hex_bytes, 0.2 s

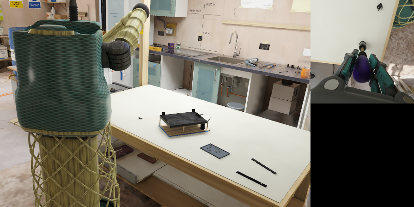R -436 556 2123, -2 100 3, -79 0 -61, 32. Base. Camera 800, 1 34 94, 100 -4 0

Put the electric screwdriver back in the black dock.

8067FB9157F57FD7F3FEF800800800
